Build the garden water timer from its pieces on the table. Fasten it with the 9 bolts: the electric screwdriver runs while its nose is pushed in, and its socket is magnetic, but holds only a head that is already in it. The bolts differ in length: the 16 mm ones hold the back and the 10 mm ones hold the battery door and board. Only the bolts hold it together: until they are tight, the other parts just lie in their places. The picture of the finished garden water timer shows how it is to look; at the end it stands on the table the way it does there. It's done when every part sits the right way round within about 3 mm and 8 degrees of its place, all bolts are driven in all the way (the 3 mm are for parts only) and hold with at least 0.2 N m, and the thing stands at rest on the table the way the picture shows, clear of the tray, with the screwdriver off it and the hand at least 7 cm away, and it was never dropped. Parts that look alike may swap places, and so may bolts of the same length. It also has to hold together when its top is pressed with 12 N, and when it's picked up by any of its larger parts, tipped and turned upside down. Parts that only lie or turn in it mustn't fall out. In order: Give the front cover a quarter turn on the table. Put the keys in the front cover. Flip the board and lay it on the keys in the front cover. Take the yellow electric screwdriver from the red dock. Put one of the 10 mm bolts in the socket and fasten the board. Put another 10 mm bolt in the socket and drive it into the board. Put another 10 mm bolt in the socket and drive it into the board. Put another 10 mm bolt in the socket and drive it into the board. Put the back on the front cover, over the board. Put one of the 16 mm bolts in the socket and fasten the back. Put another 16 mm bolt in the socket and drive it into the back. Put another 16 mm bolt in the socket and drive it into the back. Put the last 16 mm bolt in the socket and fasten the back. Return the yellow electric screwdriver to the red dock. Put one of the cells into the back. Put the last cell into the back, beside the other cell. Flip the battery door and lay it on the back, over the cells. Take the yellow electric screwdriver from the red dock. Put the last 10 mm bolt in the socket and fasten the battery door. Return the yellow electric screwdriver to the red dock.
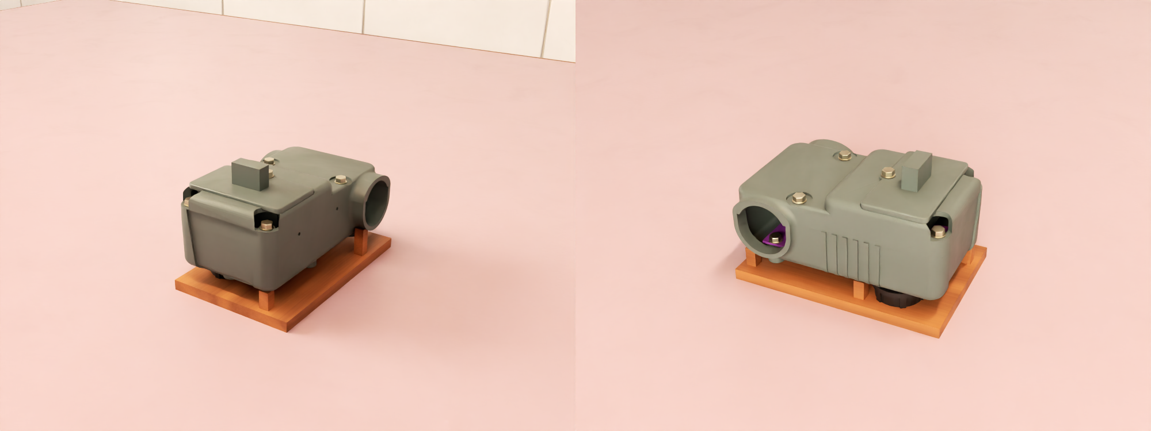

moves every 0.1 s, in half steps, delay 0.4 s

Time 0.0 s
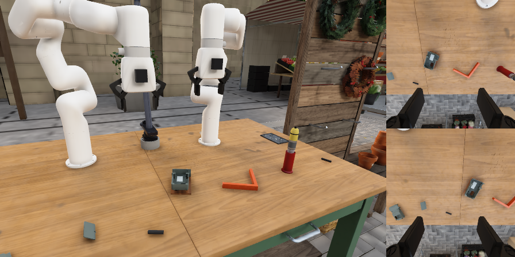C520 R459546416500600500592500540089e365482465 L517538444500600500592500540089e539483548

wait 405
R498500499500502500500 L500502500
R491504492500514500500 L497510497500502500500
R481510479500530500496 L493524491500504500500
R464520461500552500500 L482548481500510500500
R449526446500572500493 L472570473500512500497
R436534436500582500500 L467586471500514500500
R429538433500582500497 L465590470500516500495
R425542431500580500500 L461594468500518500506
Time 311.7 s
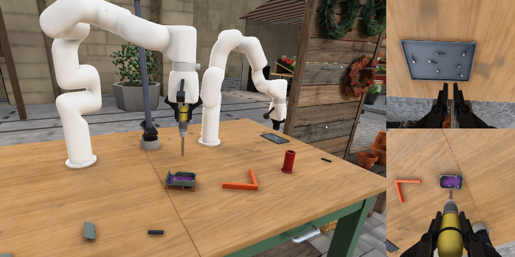C520 R494556429500600501400500506031e392483460 L634607560509600504453501588009e549484533

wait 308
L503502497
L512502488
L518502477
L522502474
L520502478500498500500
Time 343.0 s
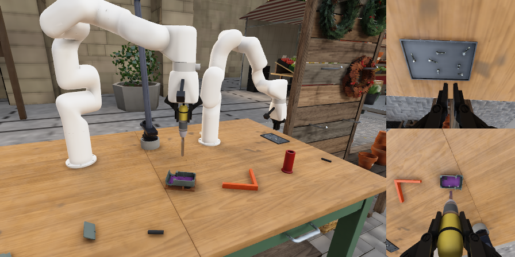C520 R494556429500600501400500506031e392483460 L634607559509599505453500588009e549484533

L513500486
hold
hold
hold
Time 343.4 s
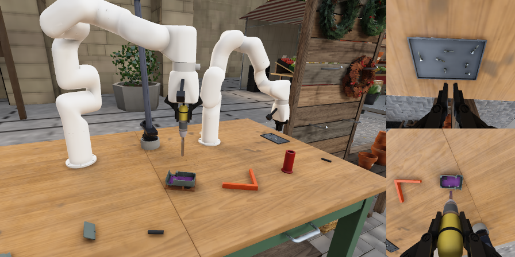C520 R494556429500600501400500506031e392483460 L638607556509599505453500588009e552484532

hold
hold
hold
hold
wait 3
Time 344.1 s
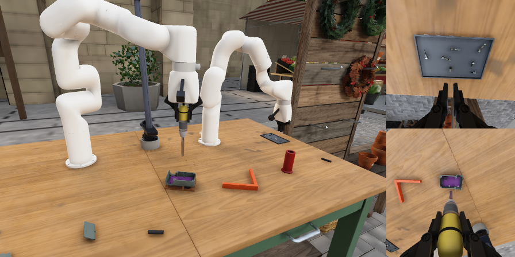C520 R494556429500600501400500506031e392483460 L639607554509599505453500588009e553485531

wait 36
L500504500499498497500
L498510499496496494500
L498514499493496491500
L500516500494496489500
L499514502495494491500
L497510501496496494500
L497506501496498494500
L498506499496498494500
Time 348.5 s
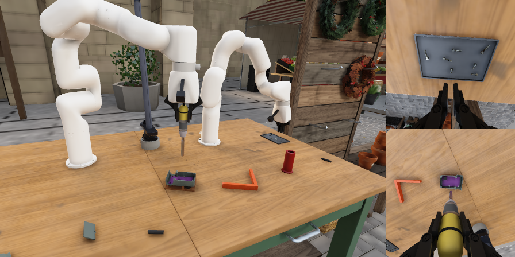C520 R494556429500600501400500506031e392483460 L639609554513599502451504587009e553485532

L499506497498498495500
L497506501498496495500
L496508500495496496500
L499506502495498496500
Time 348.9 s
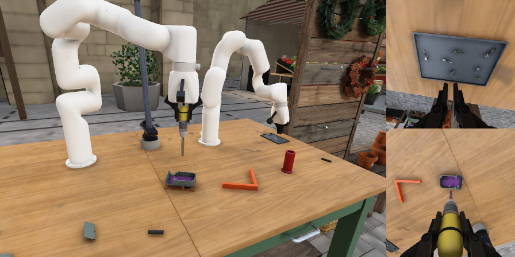C520 R494556429500600501400500506031e392483460 L639611554518598500449510585009e553485532

L499506502496498494500
L498508499496498494500
L497510501497498497500
L500508500497498497500
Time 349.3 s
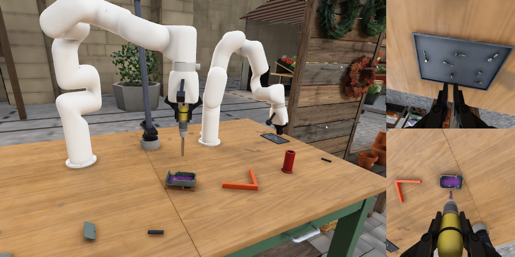C520 R494556429500600501400500506031e392483460 L638613554522598498447514584009e553485534

L499510502
L500512500
L501508498
L500504500
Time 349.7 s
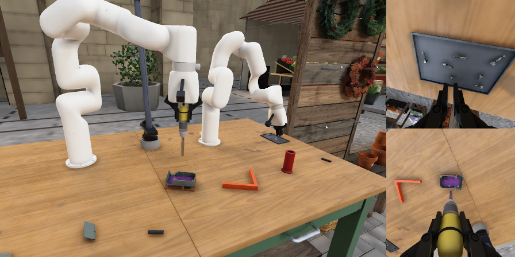C520 R494556429500600501400500506031e392483460 L638614554525597496447517583009e553485539

hold
hold
L500500500501500498503
L500500500500500500503
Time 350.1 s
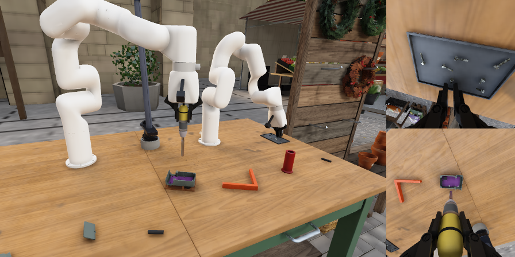C520 R494556429500600501400500506031e392483460 L638616554526596495446519582009e555486541

L499500502500500500497
hold
hold
hold
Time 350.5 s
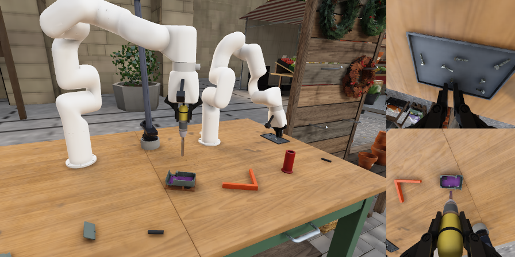C520 R494556429500600501400500506031e392483460 L638617554527596495446519582010e555486541

hold
hold
hold
hold
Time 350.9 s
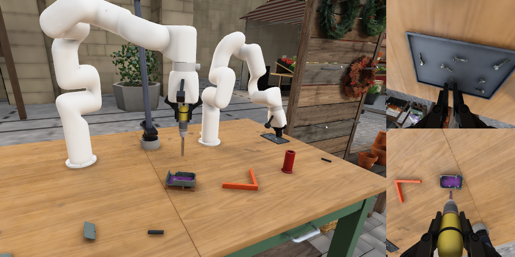C520 R494556429500600501400500506031e392483460 L638617554527596495446519582003e555486541

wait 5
L501500498502500501500e499500506
L499500497503500503500
L499502497505498504500
L500500500507498505500
L500502500507498505500
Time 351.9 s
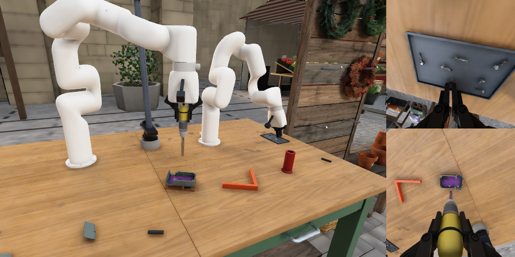C520 R494556429500600501400500506031e392483460 L638617554527596496446519582004e555486541

L501502498507498505500
L498504495507494505500
L497502497507486505500
L494502498504478506500
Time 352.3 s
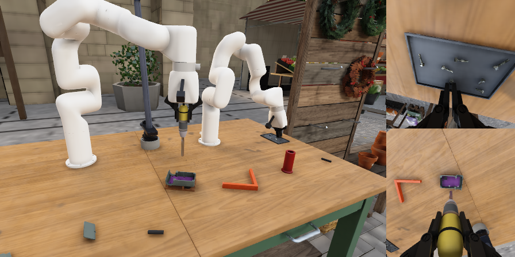C520 R494556429500600501400500506031e392483460 L638617554523597500445513582004e555486541

L494500498500474504500
L494500499499472502500
L494500498499472502500
L493500497497476503500
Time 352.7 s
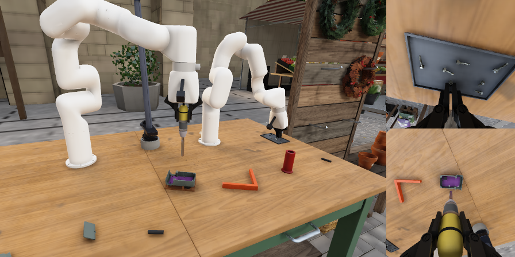C520 R494556429500600501400500506031e392483460 L637617553520598506439508579004e556486538

L494500498491480505500
L498502499490486509500
L501502498490494509500
L501502498491498507500
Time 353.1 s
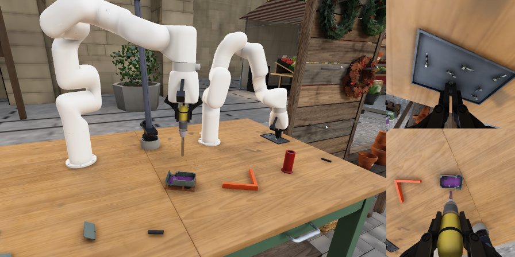C520 R494556429500600501400500506031e392483460 L636618553516598508424507564004e556486536

L499500502491500507500
L499500497491502507500
L496502498494500504500
hold
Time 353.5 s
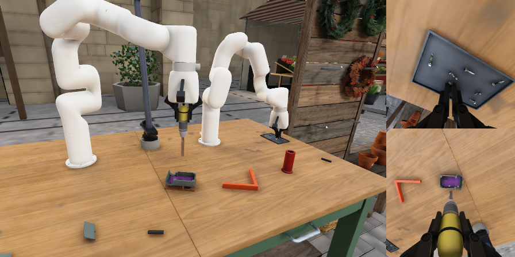C520 R494556429500600501400500506031e392483460 L636618552510599503418507557004e557487537

L498502499
hold
hold
hold
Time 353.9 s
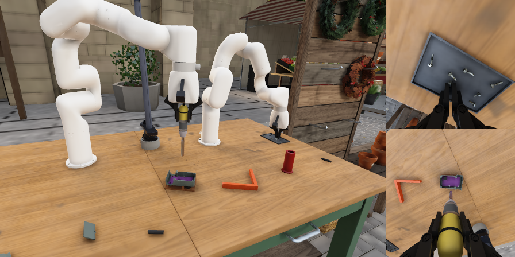C520 R494556429500600501400500506031e392483460 L635618552507600497418507557004e558487538

L500502500
hold
hold
hold
hold
hold
L500502500500500500495
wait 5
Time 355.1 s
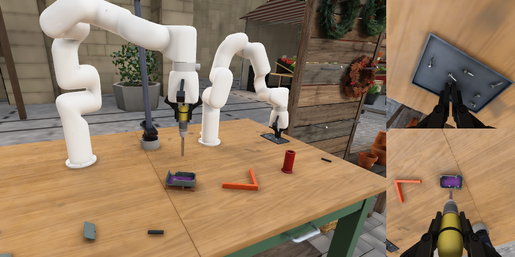C520 R494556429500600501400500506031e392483460 L635618552507600497418507557004e558487538

hold
hold
hold
hold
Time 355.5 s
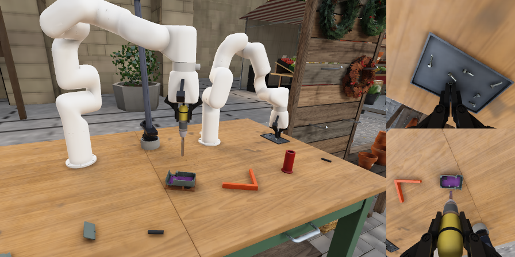C520 R494556429500600501400500506031e392483460 L635618552507600497418507557002e558487538

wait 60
R510498498 L500490500
R522498494 L499474502
R540500489500502500500 L498456488500504500500
R560498482500504500500 L491448466501510503500
R570496478500506500500 L482458434503518503500
R572496478 L472474412502526505500
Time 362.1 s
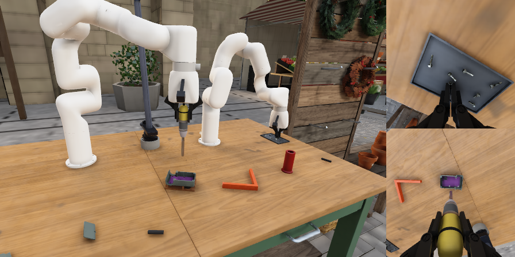C520 R495556429500600501400500506031e393483460 L635618552506600497418507557002e557487538

R560496482499504497500 L467484399501530509500
R540498487 L467482399501530509500
R524496490 L463482397500528511500
L460482400502528512500
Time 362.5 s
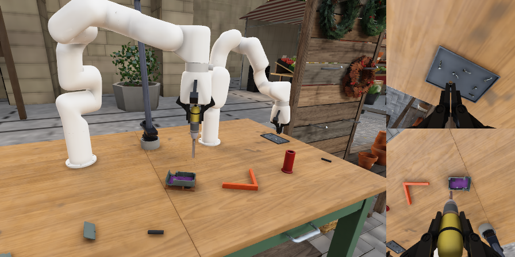C520 R506556425499600501400499509031e403487453 L633608545506600498422506563002e548483535

R501500498500500500500 L456480399501528513500
L453478400500528515500
L452478404497526516500
L449482405498526519500
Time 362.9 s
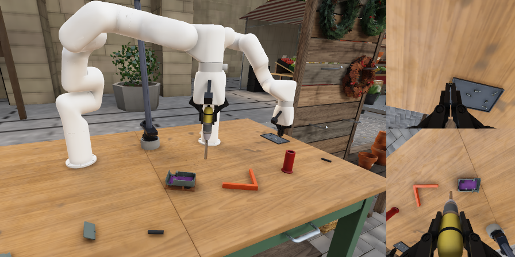C520 R515556423500600501401500511031e412492449 L626605524499600498437501578002e542482531

L445488409498524521500
L442488410497522523500
L441492410496522524500
L438498411495522526500
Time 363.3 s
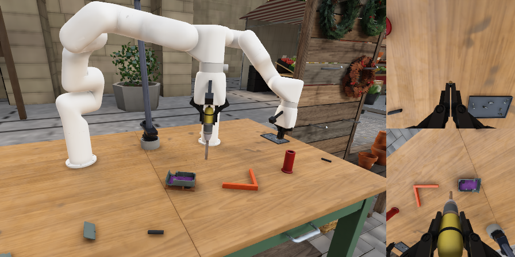C520 R515556422500600501401500511031e412492449 L616600502489599500455496589002e538481528

L432502410496520529500
L433496413496518529500e547512481
L430494414496516531500
L430496420495514533500
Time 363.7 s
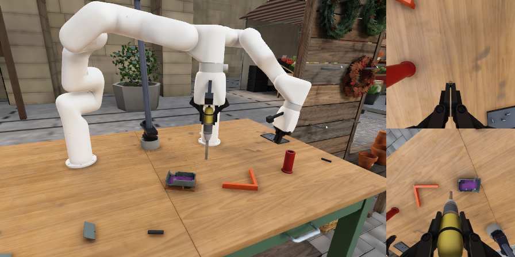C520 R515556422500600501401500511031e412492449 L604598483474597501472491596002e540482526

L422500422494514534500
L422500423494512534500
L416500425495512537500
L415498434495510537500
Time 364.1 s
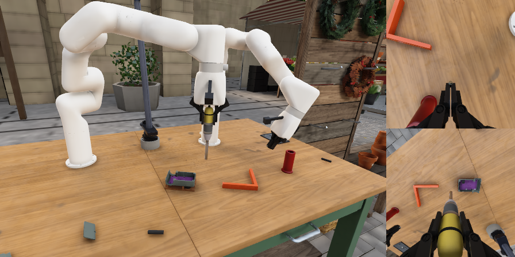C520 R515556422500600501401500511031e412492449 L589597464455589504487490599002e549485522

L414498435495508537500
L411498432496506540500
L404502433497506542500
L404504440498504540500
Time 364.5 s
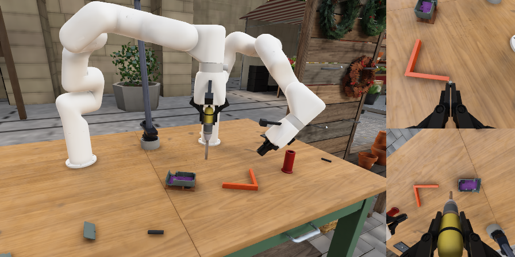C520 R515556422500600501401500511031e412492449 L570597446432573507501492600002e563492513

L406504445498502540500
L407506448498502540500
L419506459499502534500
L434504476501500524500
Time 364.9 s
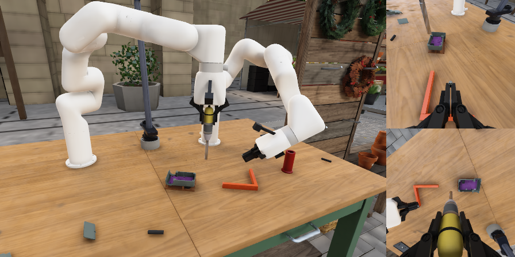C520 R515556422500600501401500511031e412492449 L553596433416554509508496600002e571500507

L445504487500498515500
R502498501 L445506496501500509500
L454508500
L462510503
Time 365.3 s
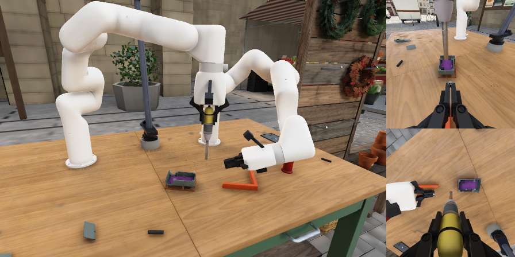C520 R515556422500600501401500511031e412492449 L534597422405528511511499599002e579513497

L475508502500498500500
L488502502
R498498499
hold
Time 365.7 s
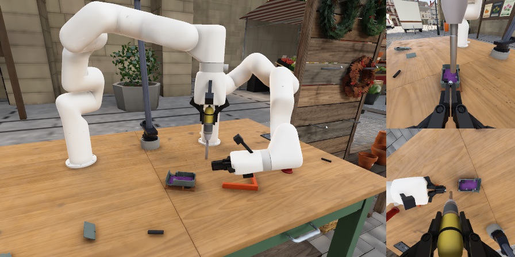C520 R516556423500600501401500511031e412492449 L523598421403521511511500599002e579516494

hold
hold
hold
hold
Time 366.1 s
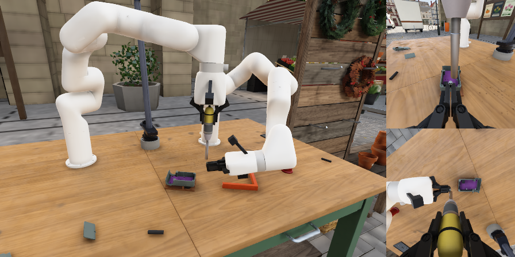C520 R516556423500600501401500511031e412492449 L519599421403521510510500599002e579515494

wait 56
R501502498
R503506497
R502510494
R502510494
R502506494
R502506496
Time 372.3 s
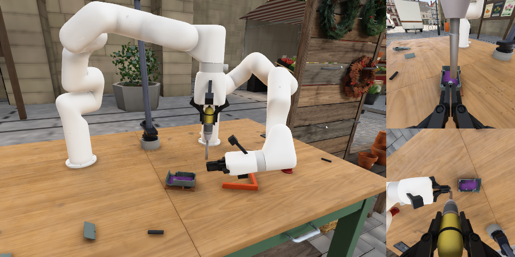C520 R516556422500600501401500511031e412492449 L519599421403521510510500599002e579515494

R502502496500508500500
R502502496500522500500
R501502498500530500500
R500498504498534499500
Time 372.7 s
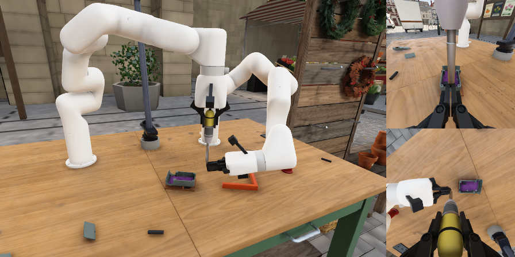C520 R516558421500600501401500511031e413492448 L519600421403521510510500599002e579515494

R498498506498534499500
R496500500500532500500
R499500497502532501500
R503500497502532501500
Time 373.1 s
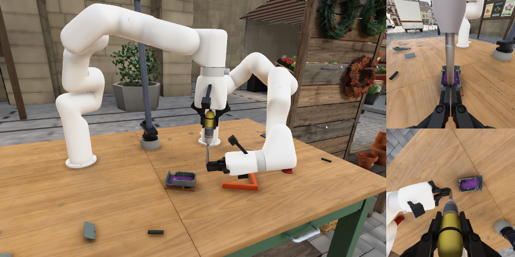C520 R516559421500600501404500527031e413493448 L519600421403521510510500599002e579515494

R504498502500532500500
R498496504500532500500
R495496502500532500500
R497498497500532500500
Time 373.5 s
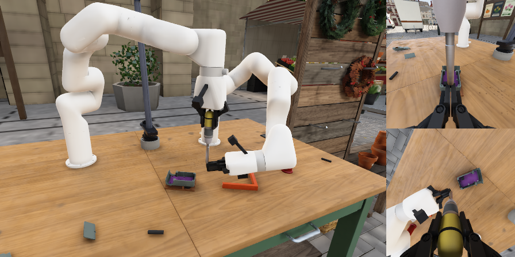C520 R516559421500600501413500550031e413492449 L519599421403521510510500599002e579515494

R500498496502514501500
R502498496502486501500
R500498500500466500500
R501498503497460501500 L502500501
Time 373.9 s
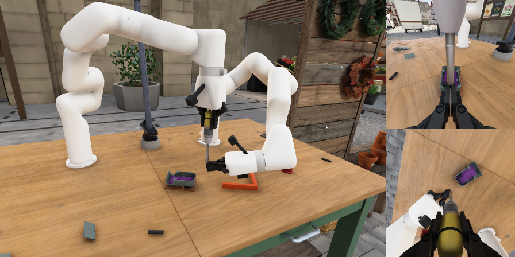C520 R516559421501600500427500569031e413492450 L519599421403521510511500599002e579515494

R499498502497460501500
R498498499500462500500
R499498497502462501500
R500498500499462502500
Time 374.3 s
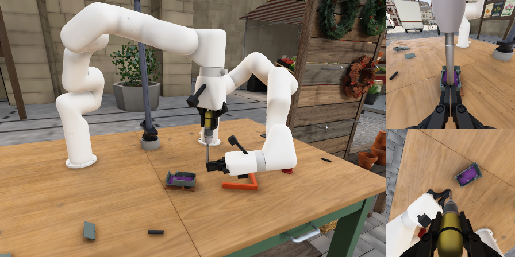C520 R516559421501600501420500560031e413492450 L519599421403521510510500599001e579515494

R499500502499462502500
R500500500499462502500
R500500500499460502500
R499500502499460502500
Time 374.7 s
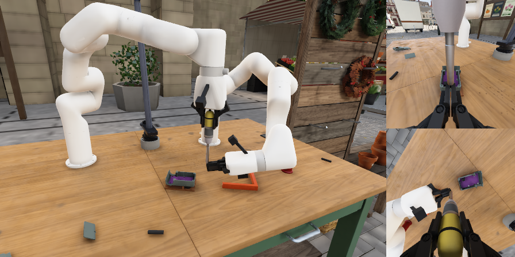C520 R516559421501600501406500535031e413492449 L519599421403521510510500599002e579515494

R498500499500462500500
R498500499502462501500
R500500500499462502500
R500500500499462502500
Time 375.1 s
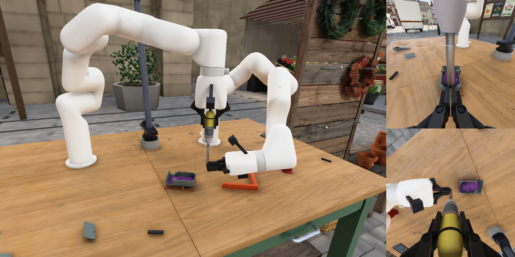C520 R516559421500600501400500506031e413492449 L519599421403521510510500599002e579515494

R501500498499476502500
R499500497501500503500
R500498500499514502500
R500498500499516502500
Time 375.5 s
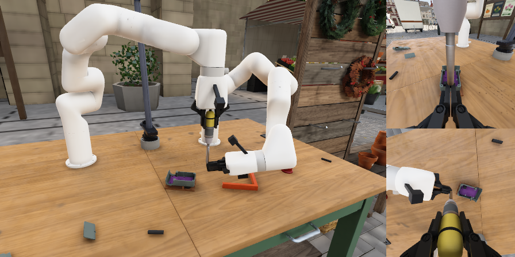C520 R516559421500600501403500475031e413493448 L519600421403521510510500599002e579515494

R500498500500512500500
hold
hold
hold
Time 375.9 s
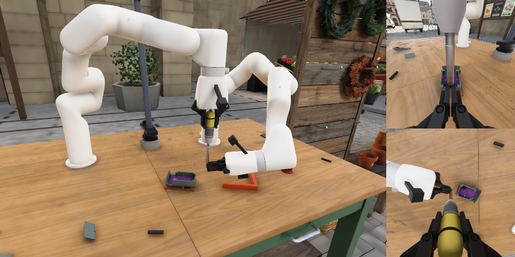C520 R517559421500600501403500477031e413493447 L519599421403521510510500599002e579515494

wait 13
L500500500500500500518
hold
hold
hold
hold
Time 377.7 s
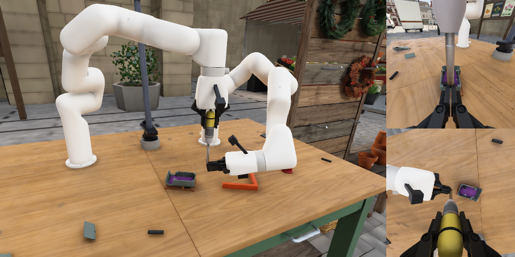C520 R517559421500600501402500481031e413493447 L519599421403521510510500599002e579515494

hold
hold
hold
L500502500500500500518
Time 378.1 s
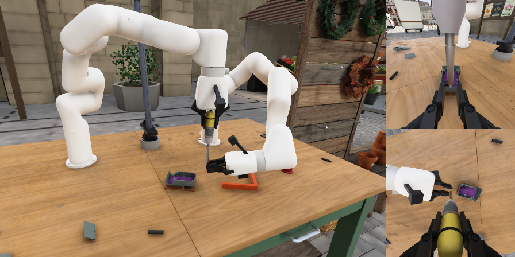C520 R516559421500600501402500481031e413493447 L519599421403521510510500599025e579515494

L504512500
R498498499 L509522499500500500536
R487500499498504499500 L499530502499500497500
R472502499498508499500 L478532501499500493537
R458504497500510500500 L456532505499502491500
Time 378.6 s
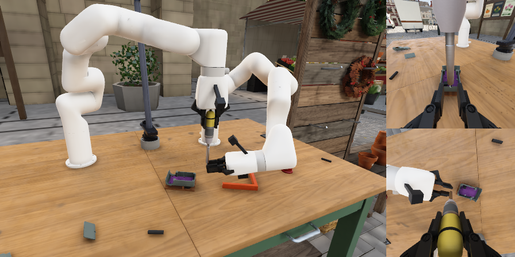C520 R517559421500600501402500481031e413493447 L519600421403521510510500599024e579515494

R450506496500512500500 L450530505498500488526
R448506495500514500500 L446528505497500486500
R447508497500514500500 L443526506499500487511
R441514497500514500500 L450522505498500488500
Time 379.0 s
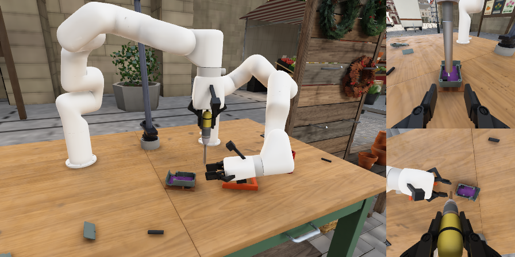C520 R513559421500600501401500485031e411491449 L517606421403524511511500599054e579518492

R444516500500514500500 L459520504
R448516500500512500500 L457516508500500500500
R451520499502512501500 L459512509
R449524498500514500500 L470508505
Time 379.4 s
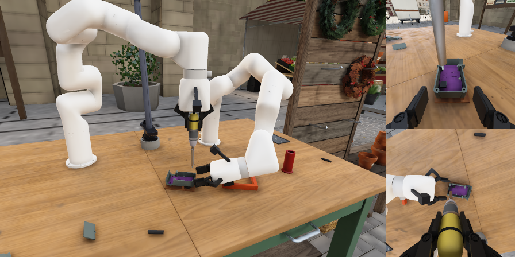C520 R501561420500600501400501495031e402486453 L506612422406533511511500599078e575516489

R453524498500512500500 L475506502
R461520501500508500500 L487504501
R470518498499506502500 L496502500
R483508499499504502500
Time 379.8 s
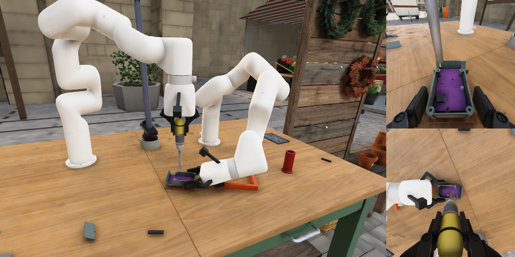C520 R490566420501600501400501504031e393483458 L498615423407534511511500599078e573516487

hold
hold
L502500501500500500460
L502500501500500500460
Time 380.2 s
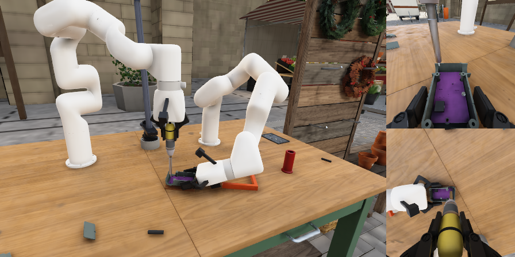C520 R483570419501600500401500510031e388482462 L495616424406534510511500599078e573516486

L502500501501500498460
hold
L500500500500500500460
L500500500500500500460
